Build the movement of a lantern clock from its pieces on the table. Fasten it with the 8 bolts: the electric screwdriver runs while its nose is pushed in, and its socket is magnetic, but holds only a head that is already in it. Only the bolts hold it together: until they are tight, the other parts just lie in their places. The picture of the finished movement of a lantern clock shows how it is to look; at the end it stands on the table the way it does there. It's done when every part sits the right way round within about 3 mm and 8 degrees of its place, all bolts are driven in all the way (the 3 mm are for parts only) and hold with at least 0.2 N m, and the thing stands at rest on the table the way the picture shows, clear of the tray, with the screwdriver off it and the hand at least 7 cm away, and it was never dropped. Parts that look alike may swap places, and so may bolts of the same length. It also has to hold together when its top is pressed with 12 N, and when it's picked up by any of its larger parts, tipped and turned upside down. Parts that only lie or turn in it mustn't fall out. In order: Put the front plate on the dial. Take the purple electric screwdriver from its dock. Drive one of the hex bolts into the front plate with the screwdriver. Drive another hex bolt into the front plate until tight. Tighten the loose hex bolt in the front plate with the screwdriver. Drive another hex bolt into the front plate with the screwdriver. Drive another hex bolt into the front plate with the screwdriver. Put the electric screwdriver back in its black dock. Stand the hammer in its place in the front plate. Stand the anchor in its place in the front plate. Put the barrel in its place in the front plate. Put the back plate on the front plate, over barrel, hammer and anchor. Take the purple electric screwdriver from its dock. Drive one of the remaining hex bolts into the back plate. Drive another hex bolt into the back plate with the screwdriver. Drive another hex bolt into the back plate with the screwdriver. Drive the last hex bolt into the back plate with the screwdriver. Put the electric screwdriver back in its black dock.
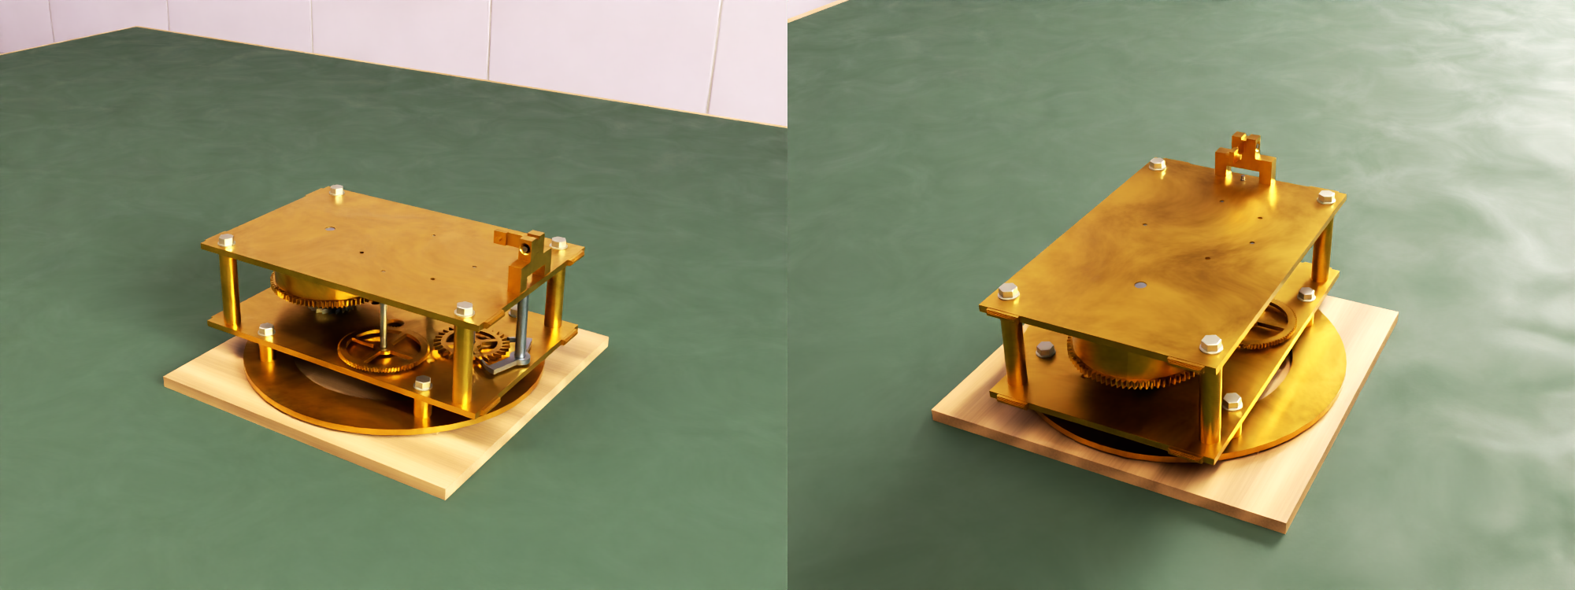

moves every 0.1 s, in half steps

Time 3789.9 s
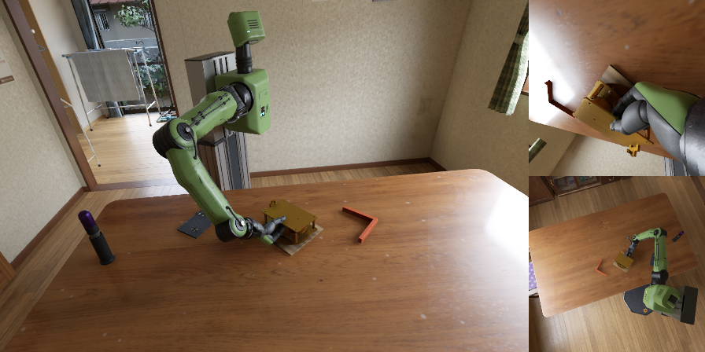C530 R508650432568496573504600501000t515541625i523554626m506554625r490543556e438569423

Rt501513495
Rm499493497
hold
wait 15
Ri497491496
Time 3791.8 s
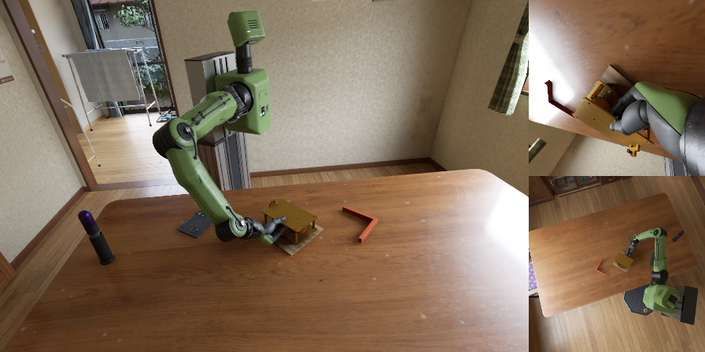C530 R508650432568496573504600502000t515541625i524553626m506554625r490543556e438569423

hold
hold
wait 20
R500498500
hold
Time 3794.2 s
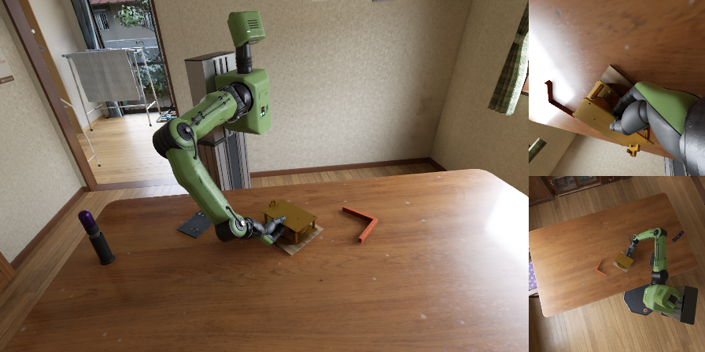C530 R508650432568496573504600502000t515541625i523554625m506554625r490543556e438569423

R500498498
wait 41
Rt500513495
hold
Rm500493496
hold
hold
